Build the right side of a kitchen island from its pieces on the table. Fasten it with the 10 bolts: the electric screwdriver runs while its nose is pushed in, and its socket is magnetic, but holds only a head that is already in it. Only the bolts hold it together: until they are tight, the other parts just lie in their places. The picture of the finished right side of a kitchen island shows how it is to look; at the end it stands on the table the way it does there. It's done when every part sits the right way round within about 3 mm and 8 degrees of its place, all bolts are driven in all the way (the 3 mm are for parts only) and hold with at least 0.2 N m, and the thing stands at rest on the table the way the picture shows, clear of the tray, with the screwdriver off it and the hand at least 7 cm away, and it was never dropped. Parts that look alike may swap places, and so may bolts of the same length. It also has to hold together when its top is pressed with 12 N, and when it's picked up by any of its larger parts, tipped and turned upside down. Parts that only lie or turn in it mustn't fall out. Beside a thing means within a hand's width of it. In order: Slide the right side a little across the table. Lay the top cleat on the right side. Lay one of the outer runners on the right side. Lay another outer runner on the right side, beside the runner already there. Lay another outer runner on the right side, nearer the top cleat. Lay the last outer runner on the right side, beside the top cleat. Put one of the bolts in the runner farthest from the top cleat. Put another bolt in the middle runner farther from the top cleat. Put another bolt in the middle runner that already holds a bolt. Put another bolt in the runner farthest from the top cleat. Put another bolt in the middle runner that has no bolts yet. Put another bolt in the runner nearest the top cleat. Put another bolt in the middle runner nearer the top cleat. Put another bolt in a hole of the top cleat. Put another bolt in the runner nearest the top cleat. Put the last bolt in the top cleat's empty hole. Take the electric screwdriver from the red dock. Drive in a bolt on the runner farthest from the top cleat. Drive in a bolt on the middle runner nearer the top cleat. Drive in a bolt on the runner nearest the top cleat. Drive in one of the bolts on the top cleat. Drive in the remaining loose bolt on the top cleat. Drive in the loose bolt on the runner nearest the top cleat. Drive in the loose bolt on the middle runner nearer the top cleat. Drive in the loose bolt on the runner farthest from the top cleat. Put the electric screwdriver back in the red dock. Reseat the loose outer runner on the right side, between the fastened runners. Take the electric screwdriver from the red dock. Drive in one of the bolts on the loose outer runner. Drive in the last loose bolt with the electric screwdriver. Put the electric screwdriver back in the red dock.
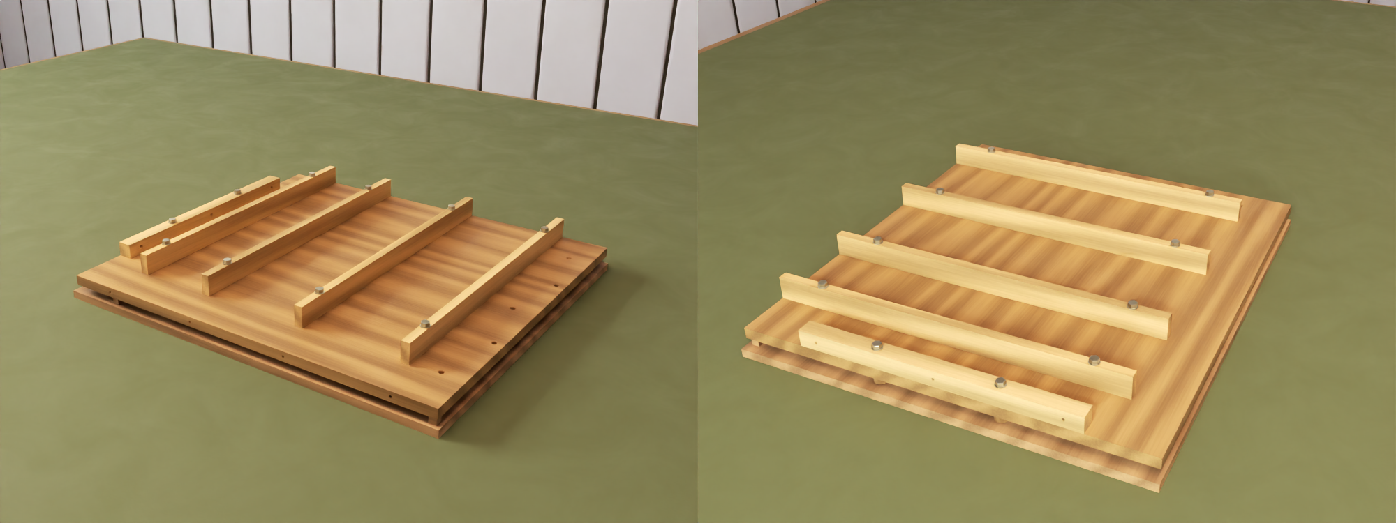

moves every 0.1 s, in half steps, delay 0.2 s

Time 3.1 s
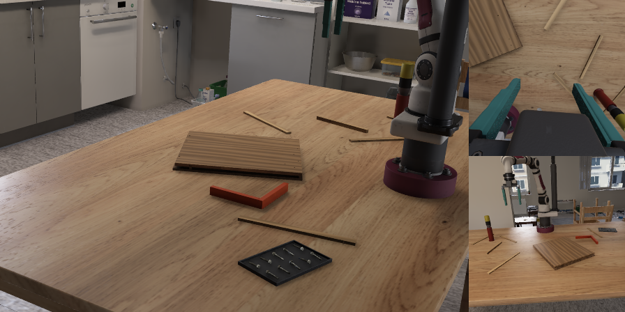C519 R567569710497600496546505589080

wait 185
R500500500500500500496
R494504499
R486510497501498502500
R470520493502496503506
R453530489500494504500
R436542483501492506500
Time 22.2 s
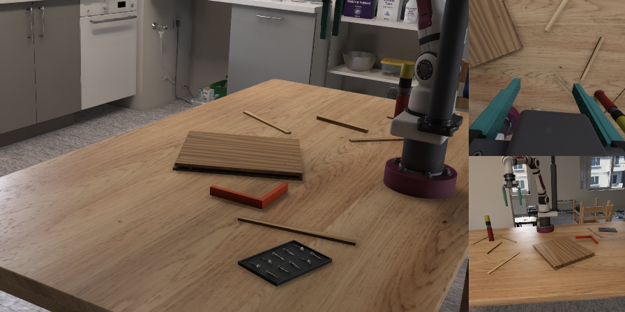C519 R564571710496600497545505589080

R420552477503490508500
R410556473502488511500
R408556470503488512500
R407556468503488512500
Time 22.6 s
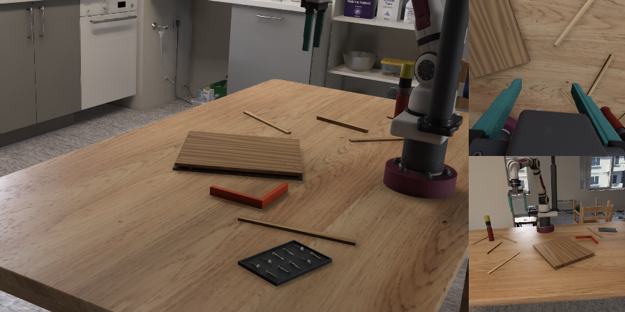C519 R548581705493600497539505592076

R409556467502488511500
R409556467502490511500
R408556465503490512500
R407556461503488512500
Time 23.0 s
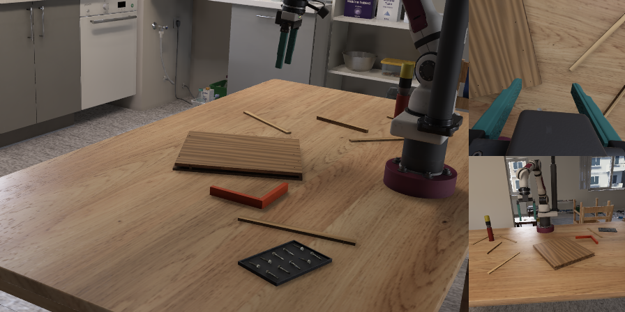C519 R529593699487599498531506595076

R408556458502488511500
R410554457502490511500
R412554456503490512500
R413556455503488512500
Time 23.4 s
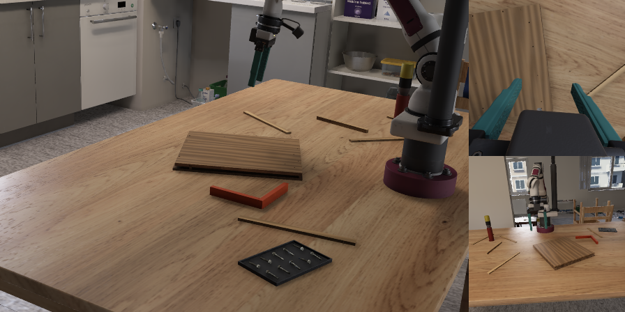C519 R510605690481598498523506597076

R413556455502488511500
R412554453502490511500
R415552449503490512500
R416552448503488512500
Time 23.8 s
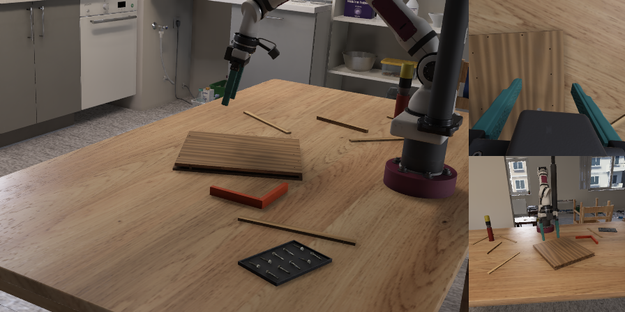C519 R492616681476597498515505599076

R418554447502488511500
R421552448502490511500
R423550449502490511500
R435546456501492509500
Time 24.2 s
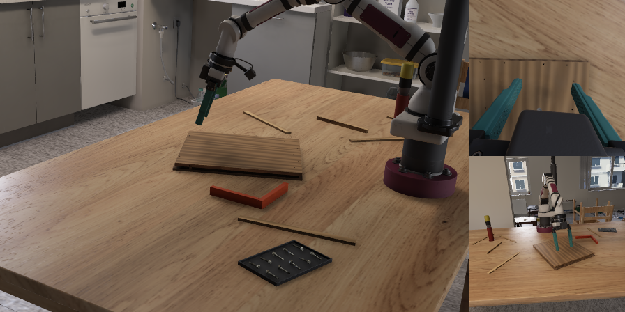C519 R476627670470595498507504600076

R452542464501494509500
R468536475501496506500
R483532487
R494528494499498503500
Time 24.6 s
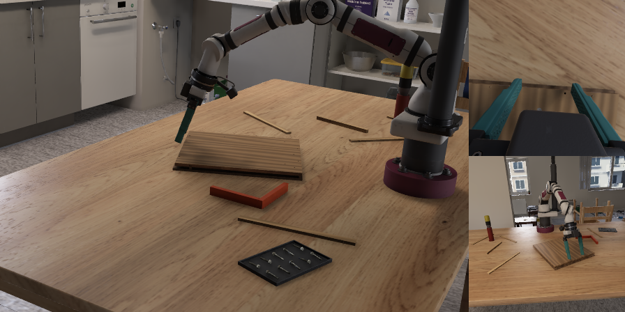C519 R465636662466594498502503600076

R501522497
R506516499
R509510499
R512506500
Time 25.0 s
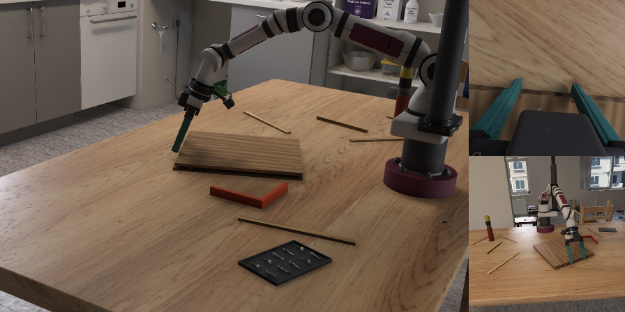C519 R465640661465594497501504600076

R514502500
R523504500
R529504498
R529504498501500497500
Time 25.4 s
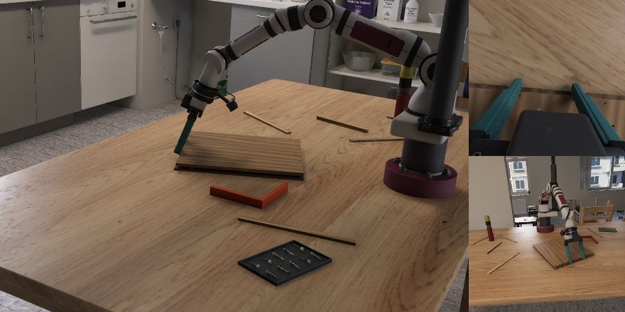C519 R467641661464593497502504600076

R528504499
R525504499
R521504499
R513504499
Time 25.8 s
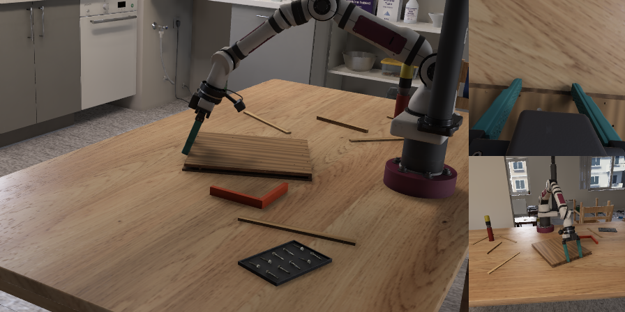C519 R472641661465593498502503600076

R511504498
hold
hold
hold
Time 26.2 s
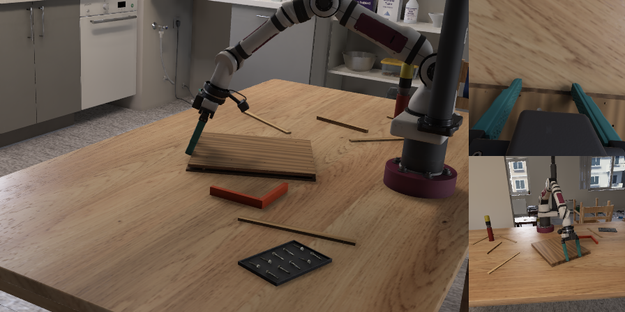C519 R474641660465593497502503600076

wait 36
R504502500
R503500501
R500496500
R496488500
R490480504
R491476508500502500500
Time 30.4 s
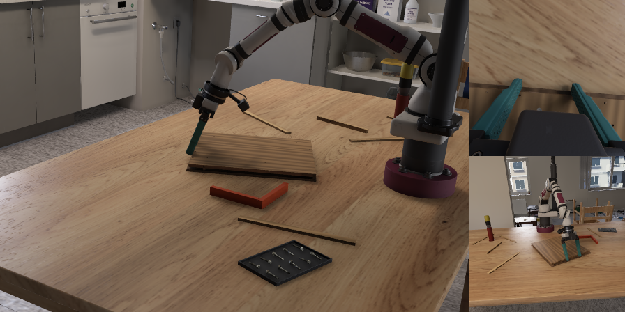C519 R474640660465594497502503600076

R496478517500504500500
R510484531500510500500
R525490548500516500488
R541494566500524500500
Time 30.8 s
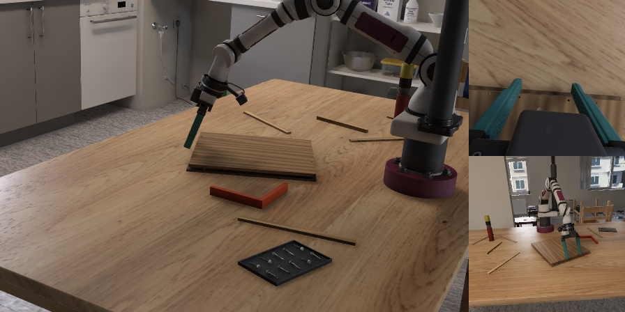C519 R473636663465594498504504600076

R555498581500528500500
R565500587502530499500
R573502587501532497492
R576502585501534497500
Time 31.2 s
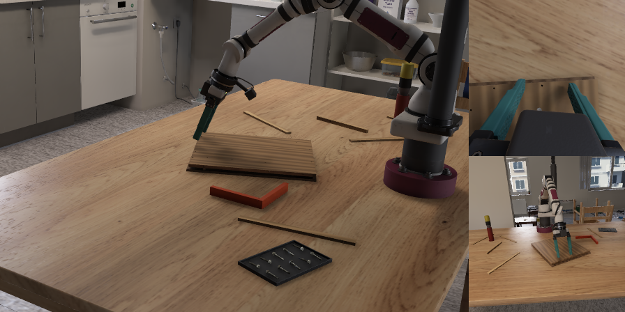C519 R482635678465594504521504598064

R580502584502534499500
R582502583502532499500
R583502580500532500491
R585502577499534498500
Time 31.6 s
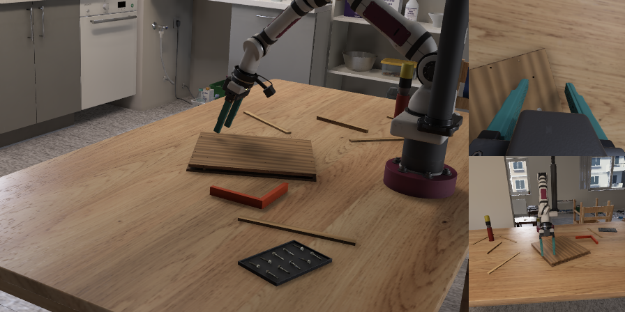C519 R498635696467594512543504590056

R589500575501534497500
R590500573501534497500
R592500572501534497491
R594502569502534499500
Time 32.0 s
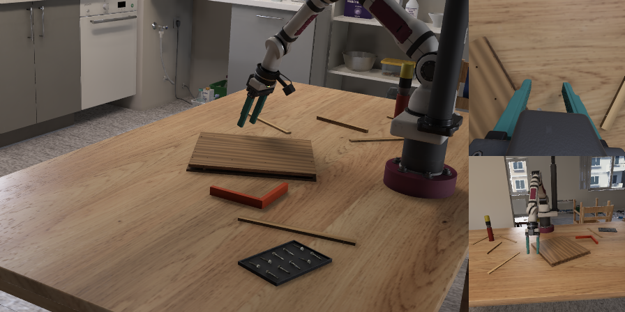C519 R516635712471594519563504578047

R597502565502534499500
R597500562501534497500
R599500561501534497492
R601500560501534497500
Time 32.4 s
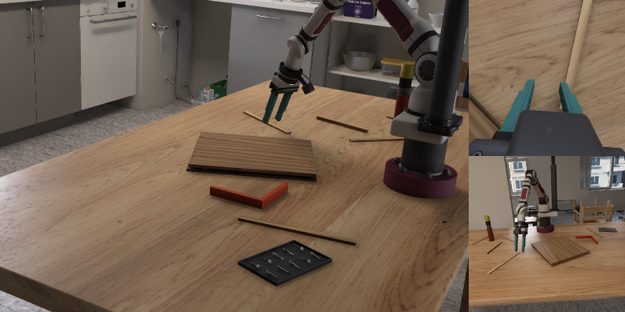C519 R536635726476594525579505561038

R603502556501536497495
R603502552501536497500
R599500547502534499500
R588500540502530499500
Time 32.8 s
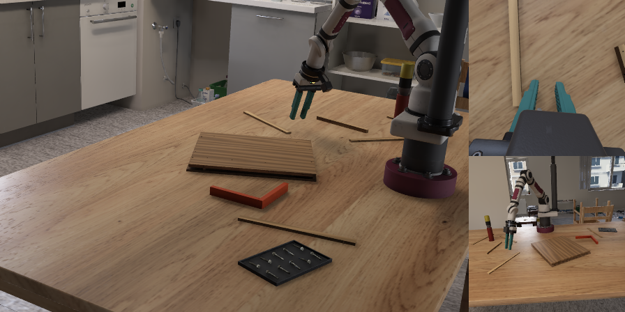C519 R557635738483594530592504539025

R573500530501524497500
R550502521501518497500
R532500513501510497500
R516500507
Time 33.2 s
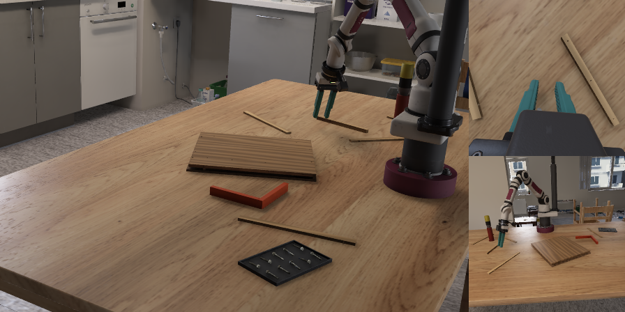C519 R575636745489594533598504521025

R506500501500502500500
R500500500
hold
hold
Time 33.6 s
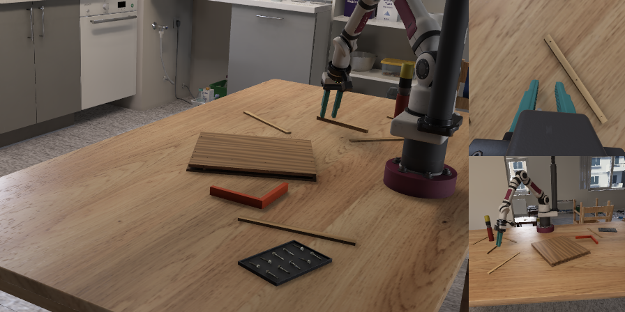C519 R578636746491594533598504518025

hold
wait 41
R501500502499498498500
R502502503499496498500
R503502508496492498500
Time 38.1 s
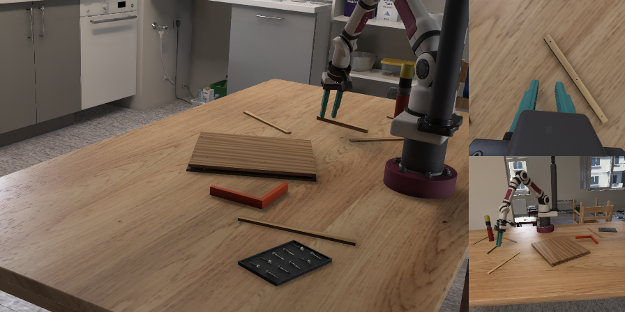C519 R578636746491594533598503518025

R503502512494484494500
R503504520490476492500
R503508524485468491500
R505506530480460491500
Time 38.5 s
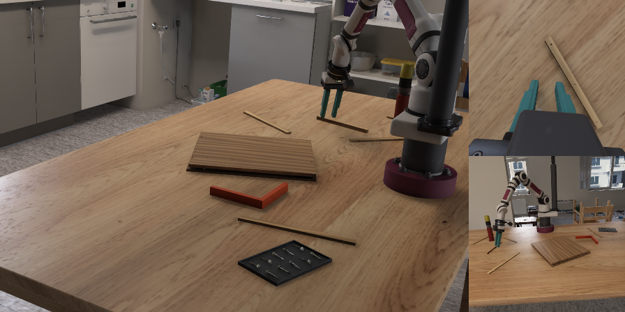C519 R578636749491596528596501529025

R504506533479454489500
R505506535479452489500
R507508534479452489500
R505512527482458490500
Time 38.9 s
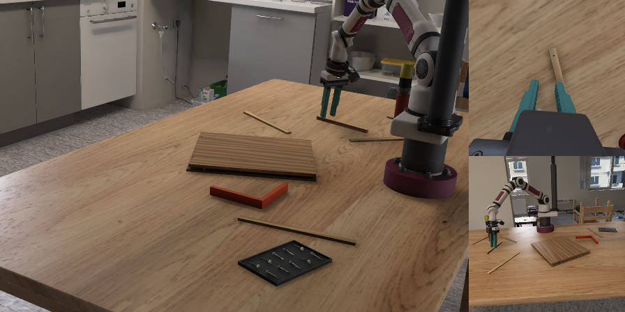C519 R578638755492599510582501557025

R505516520487468494500
R504520514492480495500
R503522508496488498500
R499520503
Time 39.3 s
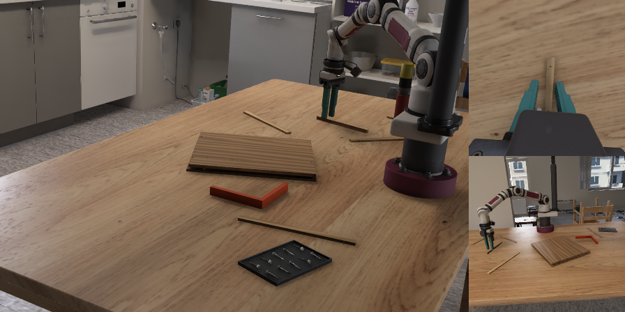C519 R579641758496600498567504574025

R501514502
hold
hold
R498500501
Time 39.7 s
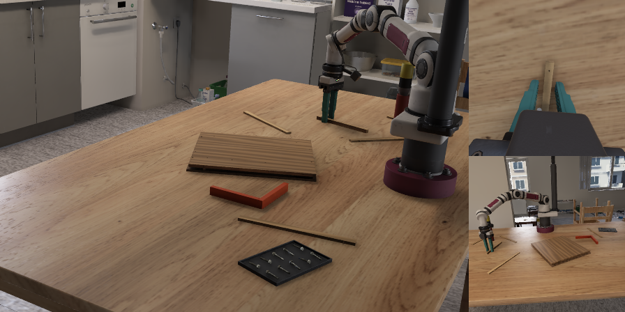C519 R579644759497600497565504576025

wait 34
R500500500500500500475
hold
hold
hold
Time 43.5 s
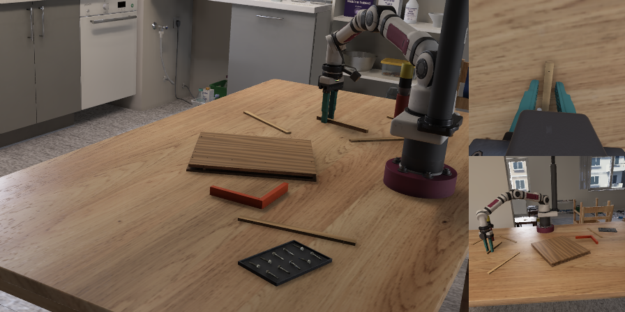C519 R579644759497600497565504576020

hold
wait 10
R500494500
R499488498
R490480495498502504500
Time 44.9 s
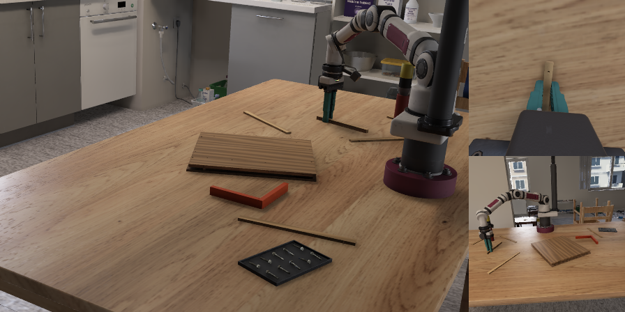C519 R579644759497600497565504576011

R478474488495504508500
R457472477491506512500
R440472464487510520500
R422474454484512527500
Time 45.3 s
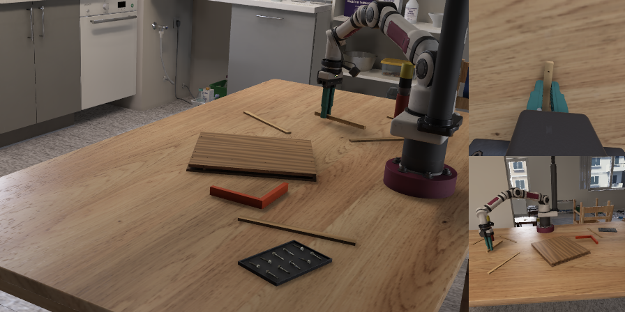C519 R574639756492600495567509574011

R408478446481514530500
R400484442481516533500
R400486437479518534500
R399488436479516534500
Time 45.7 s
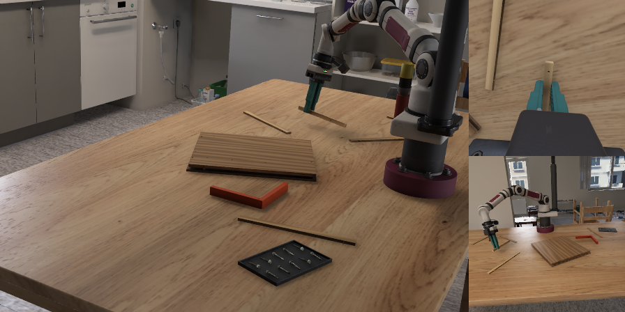C519 R556635745472595485570531565011

R401490435480516536500
R401490435480516536500
R402492434477518535500
R404492432477518535500
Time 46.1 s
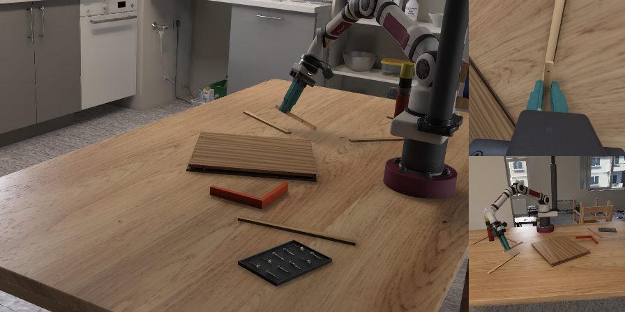C519 R534632732448583477566555551011

R407494430480516536500
R409496429480516536500
R410498431479516534500
R414502433480518532500
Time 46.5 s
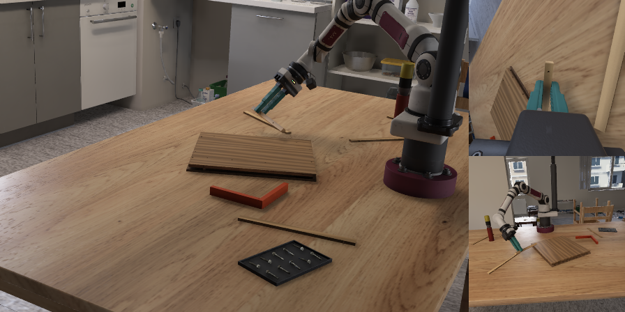C519 R514630717428564474555576533011

R421504436481518530500
R434512447484514527500
R447520460488512522500
R464526473492508514500
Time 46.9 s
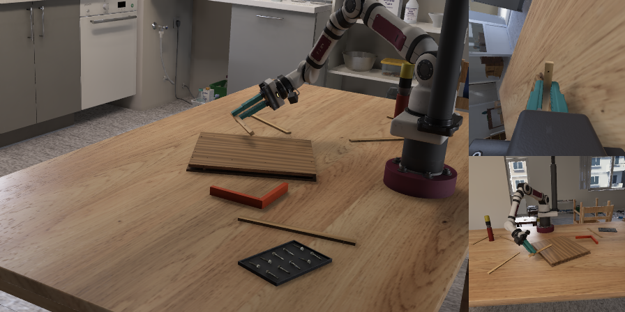C519 R497631704414544476541590517011

R481528484496506509500
R493522493
R499516498
R500510500
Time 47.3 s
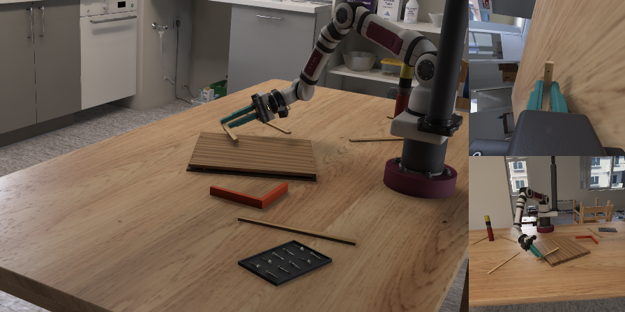C519 R492635700409536478535593512011

R500506500
hold
hold
hold
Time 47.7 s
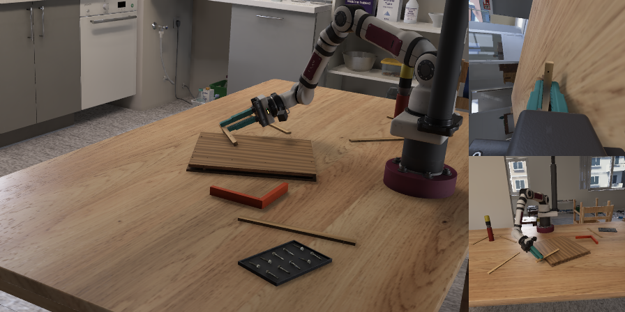C519 R492636700409536478535593511011

R500502500
hold
hold
hold
hold
R500502500500500500514
R500502500500500500510
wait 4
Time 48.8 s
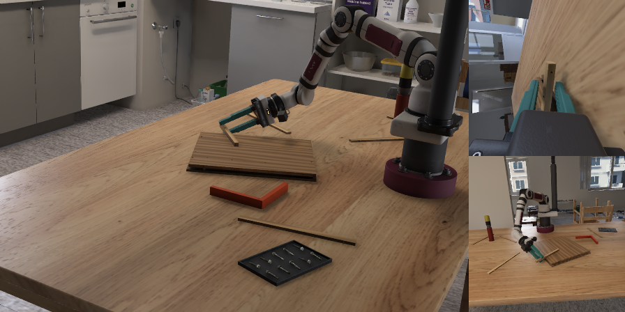C519 R492637700409536478535593511021

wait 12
R503500501
R507500500
R511500503
R514496503
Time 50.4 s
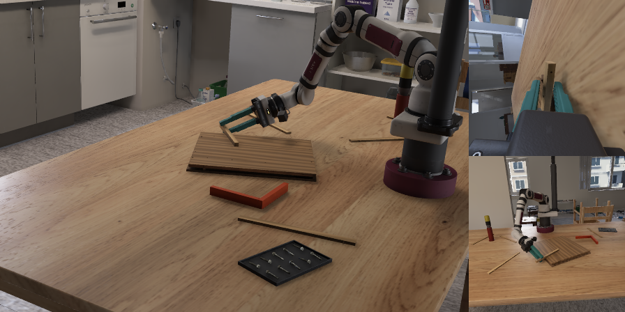C519 R492637700409536478535593511021

R515488505
R515480502501500497500
R512474500500500493500
R508474495503498486500
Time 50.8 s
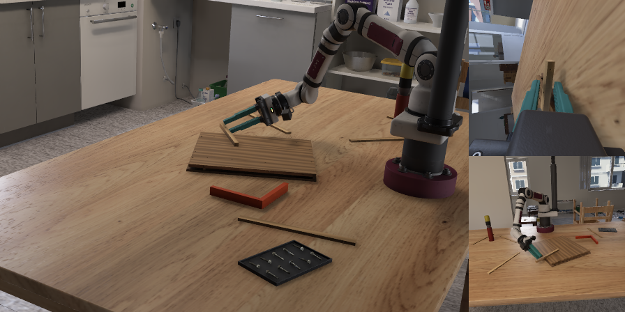C519 R495635701410537478535593511021

R503480486504496476500
R501488478506496464507
R499498475508498455500
R500504477511500453500
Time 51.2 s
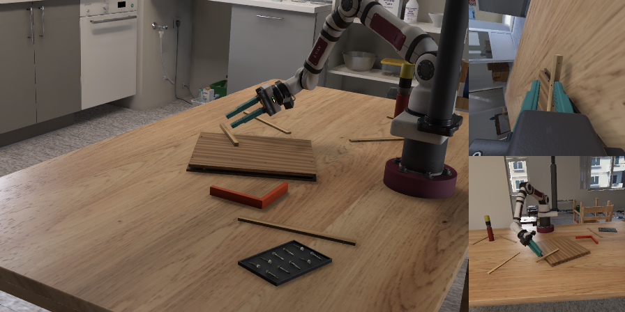C519 R497631699417552478550586515021

R500502481512500455500
R499500484511500458500
R497500483511500460500
R497500483509500461500
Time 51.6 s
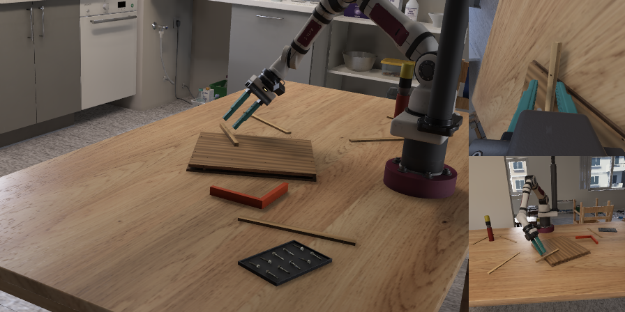C519 R498633694438577483574564521028

R498500482509498461500
R498502482510498459500
R500504481510498456500
R502502485512500455500
